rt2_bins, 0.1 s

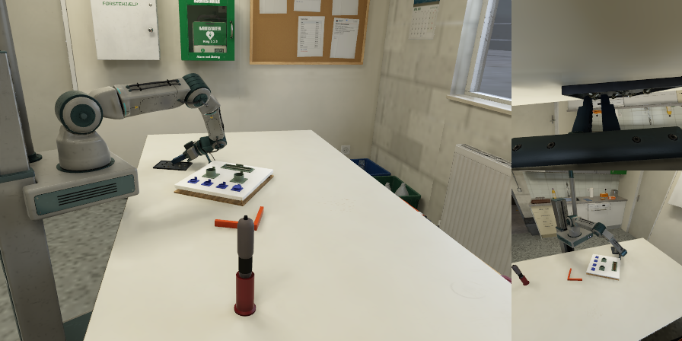R 509 286 18, -59 64 -49, -73 -68 0, 12. Base. Camera -253 -1186 569, 60 72 -34, 77 -64 2

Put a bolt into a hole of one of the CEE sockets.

0 128 128 127 128 128 128 255 128 128 128
